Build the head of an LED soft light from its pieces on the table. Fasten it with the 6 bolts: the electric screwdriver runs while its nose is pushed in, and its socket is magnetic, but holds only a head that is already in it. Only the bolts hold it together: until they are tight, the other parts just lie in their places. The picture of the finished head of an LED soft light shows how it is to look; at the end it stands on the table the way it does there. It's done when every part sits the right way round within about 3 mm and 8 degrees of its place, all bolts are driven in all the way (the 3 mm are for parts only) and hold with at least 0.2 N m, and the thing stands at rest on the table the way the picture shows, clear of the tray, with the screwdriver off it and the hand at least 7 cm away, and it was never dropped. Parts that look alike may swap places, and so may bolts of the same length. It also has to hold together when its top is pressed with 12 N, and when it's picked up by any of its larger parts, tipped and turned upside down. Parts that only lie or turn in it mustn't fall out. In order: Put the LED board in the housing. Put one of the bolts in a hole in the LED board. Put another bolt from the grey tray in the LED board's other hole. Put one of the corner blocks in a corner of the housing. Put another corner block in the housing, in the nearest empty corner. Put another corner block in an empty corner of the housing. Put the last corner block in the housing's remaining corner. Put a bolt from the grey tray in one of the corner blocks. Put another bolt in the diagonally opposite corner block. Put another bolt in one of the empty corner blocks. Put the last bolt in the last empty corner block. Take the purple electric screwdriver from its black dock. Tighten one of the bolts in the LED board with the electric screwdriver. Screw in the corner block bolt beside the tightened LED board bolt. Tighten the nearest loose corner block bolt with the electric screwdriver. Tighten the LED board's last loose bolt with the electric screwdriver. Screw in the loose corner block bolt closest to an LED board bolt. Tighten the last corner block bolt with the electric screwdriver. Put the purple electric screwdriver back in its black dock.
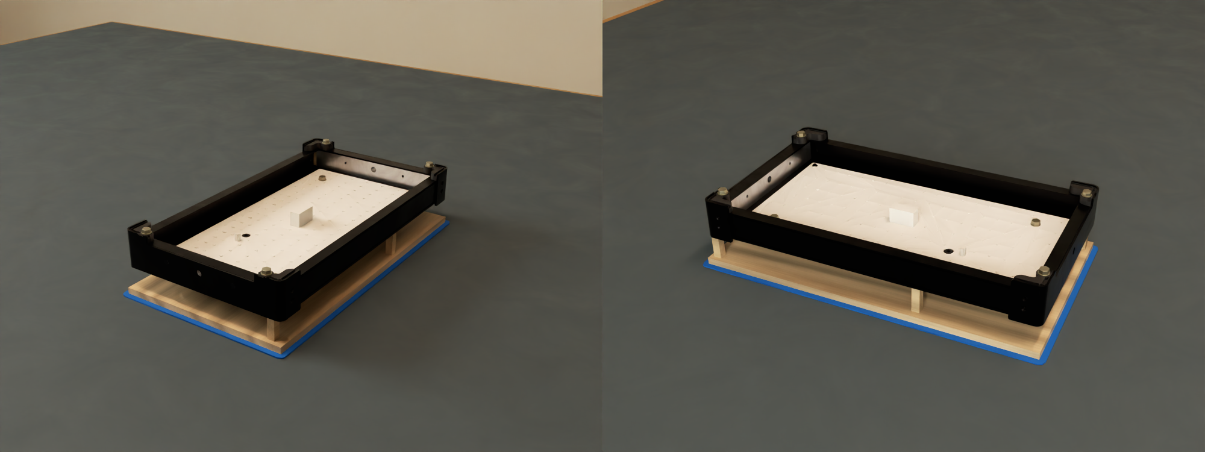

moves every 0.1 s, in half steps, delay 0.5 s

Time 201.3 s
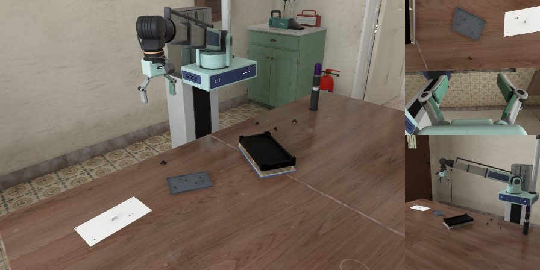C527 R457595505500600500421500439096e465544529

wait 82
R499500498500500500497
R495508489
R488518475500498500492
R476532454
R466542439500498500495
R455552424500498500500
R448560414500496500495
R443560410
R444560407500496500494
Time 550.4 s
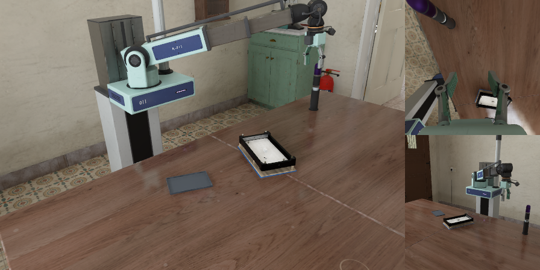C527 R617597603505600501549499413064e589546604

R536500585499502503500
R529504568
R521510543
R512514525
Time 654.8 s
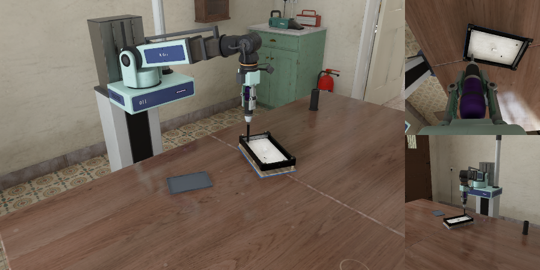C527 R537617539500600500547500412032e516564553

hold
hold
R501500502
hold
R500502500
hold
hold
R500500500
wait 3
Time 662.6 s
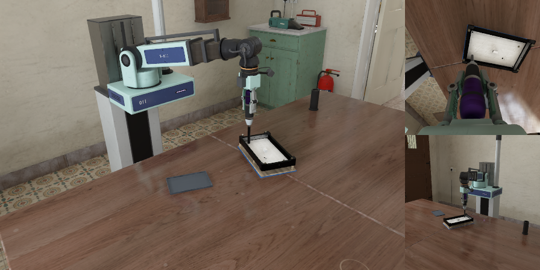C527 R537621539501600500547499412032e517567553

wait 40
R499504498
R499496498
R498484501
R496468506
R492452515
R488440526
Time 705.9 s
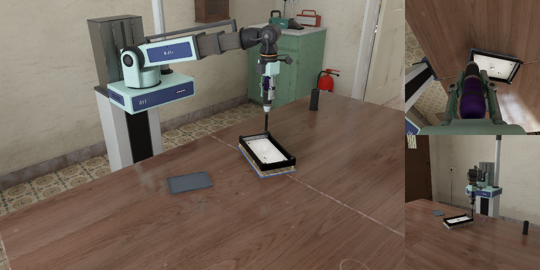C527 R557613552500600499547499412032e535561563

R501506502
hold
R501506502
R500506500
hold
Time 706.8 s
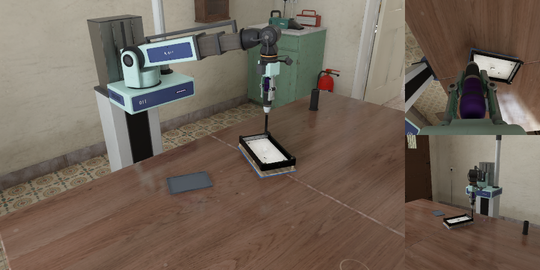C527 R557614552500600499547499412032e535561563

R500508500
hold
hold
hold
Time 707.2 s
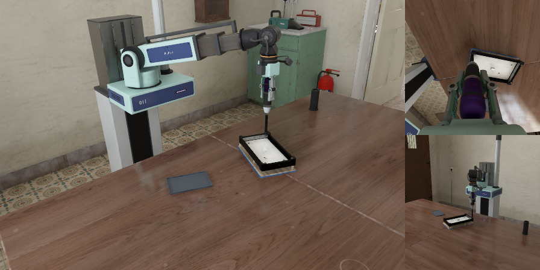C527 R557614551500600499547499412032e534561562

hold
R500506500
R500508500
hold
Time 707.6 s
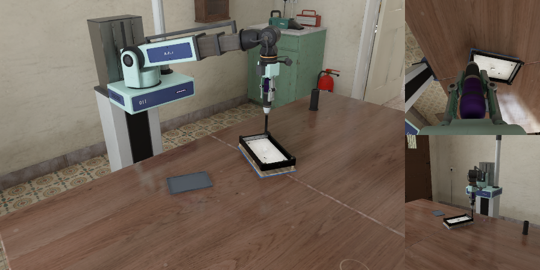C527 R557614551500600500547499412032e534562562

hold
hold
hold
hold
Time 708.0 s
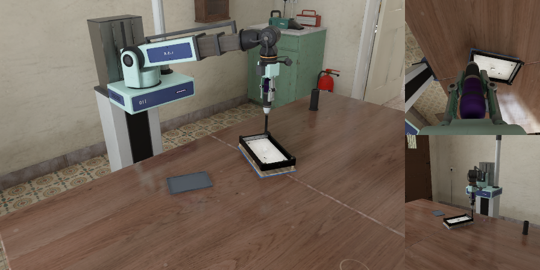C527 R557615551500600500547499412032e534562562

R500508500
hold
hold
hold
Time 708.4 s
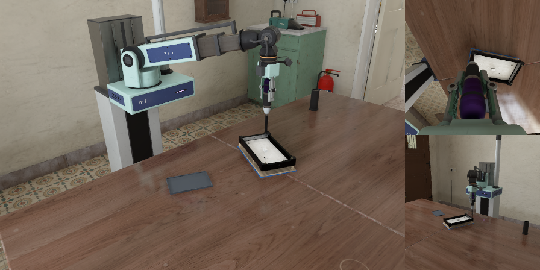C527 R557615551500600500547499412032e534562562

hold
R500508500
hold
hold
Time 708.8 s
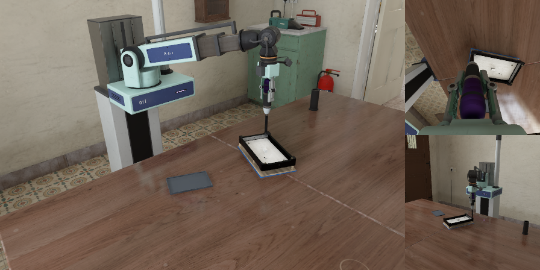C527 R557615551501600500547499412032e534562562

hold
hold
hold
hold
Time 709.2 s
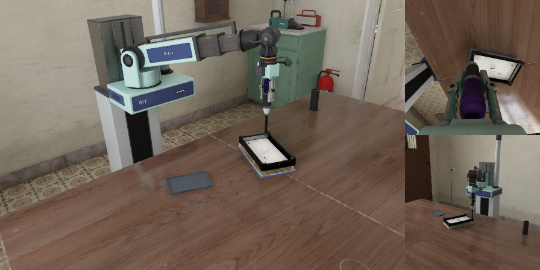C527 R557615551501600500547499412032e534562562

R500508500
hold
hold
hold
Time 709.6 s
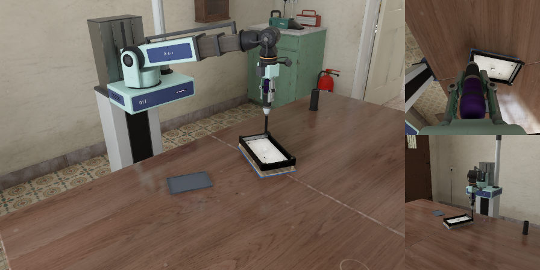C527 R557615551501600500547499412032e534562562

hold
hold
hold
hold
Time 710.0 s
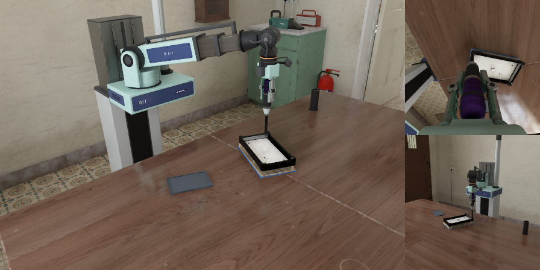C527 R557615551501600500548499412032e534562562

hold
hold
hold
hold
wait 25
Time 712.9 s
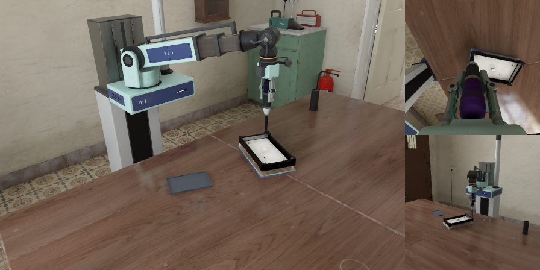C527 R557615551501600500547499412032e534562562

hold
hold
hold
hold
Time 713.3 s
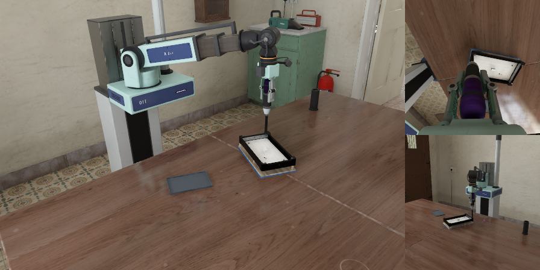C527 R557615551501600500547499412032e534562562

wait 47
R503502501
R503492501
R503476501
R503458501
R513446514
R535450541
R562462568
R577470585
R582472592
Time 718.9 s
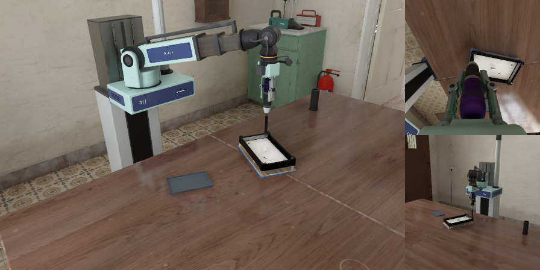C527 R557612551500600500547500412032e535560562

R580470592
R580470592
R581468594
R581470594
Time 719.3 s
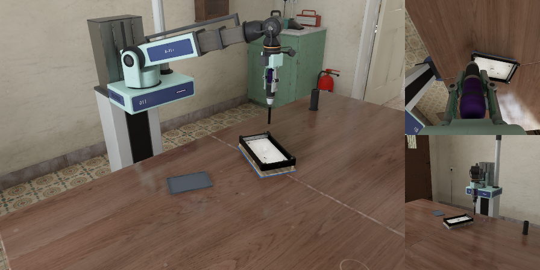C527 R564605559500600500547500412032e543553570

R582470596
R582474596
R584480595
R584486595
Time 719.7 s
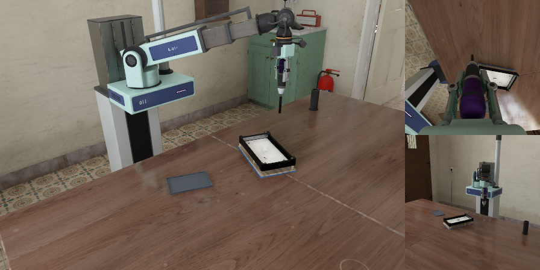C527 R578600575500600499547499412032e556549583

R584492595
R582496596
R583500598
R583502598
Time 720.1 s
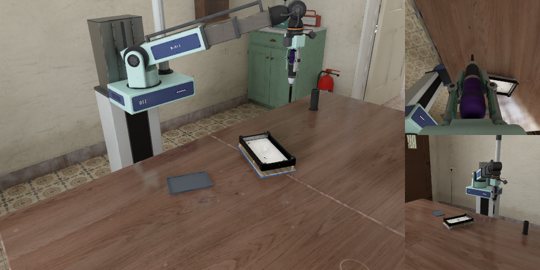C527 R593596592500600500547500412032e570545597

R583504598
R584502595
R585500594
R581506585502502499500
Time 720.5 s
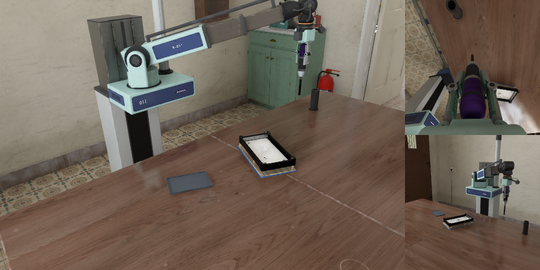C527 R607595608500600500547500412032e585544611

R564522569
R542542546
R521560525
R510572511
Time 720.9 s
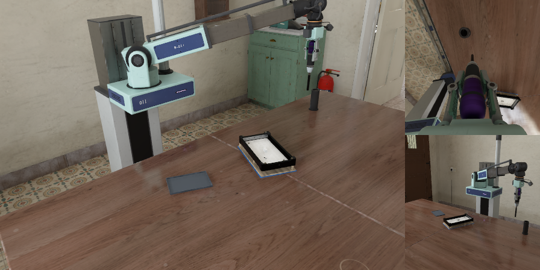C527 R622596625500600500547500412032e599544626

R502578499
R500574496
R497568495
R498556496
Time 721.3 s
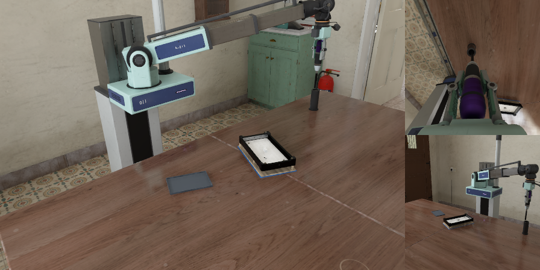C527 R633600637500600500546500411032e608549634

R496546497
R497530499
hold
R500504500
